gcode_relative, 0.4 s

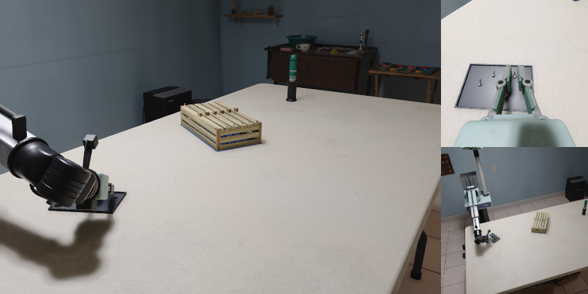R 693 165 27, -46 73 -50, 84 54 0, 11. Base. Camera 1403 -390 449, -53 77 -35, 82 57 -1

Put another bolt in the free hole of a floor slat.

G91 G1 X-0.1 Y0.0 Z-4.1
